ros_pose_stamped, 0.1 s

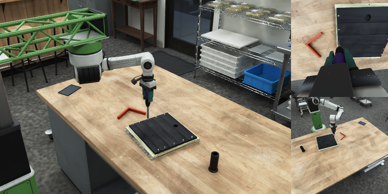R 737 74 183, 0 0 -100, 0 -100 0, 35. Base. Camera -260 -1133 1077, 55 68 -49, 77 -63 -1
pose: {position: {x: 0.7375, y: 0.0744, z: 0.1834}, orientation: {x: 1.000, y: 0.002, z: 0.002, w: 0.001}}
gripper: {position: 0.0346}
base: {forward: 0.0000, left: 0.0000, turn_left: 0.000}

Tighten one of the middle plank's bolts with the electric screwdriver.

pose: {position: {x: 0.7376, y: 0.0745, z: 0.1830}, orientation: {x: 1.000, y: 0.002, z: 0.002, w: 0.001}}
gripper: {position: 0.0000}
